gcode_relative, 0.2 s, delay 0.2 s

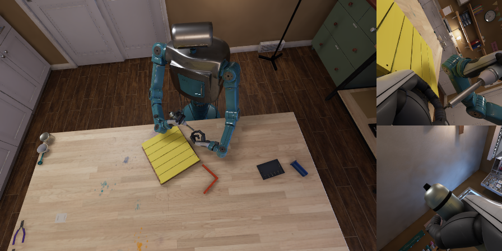R 387 71 269, -87 30 39, 47 74 48, 0, tips 35 63 103, 20 37 69, 6 36 69. L 415 151 109, -66 -73 18, -66 68 32, 0, tips 18 -41 106, 19 -53 107, 7 -45 63. Base. Camera 850 386 1157, -38 -25 -89, -44 90 -6

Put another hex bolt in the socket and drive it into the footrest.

T2 G91 G1 X-0.4 Y-1.9 Z0.1
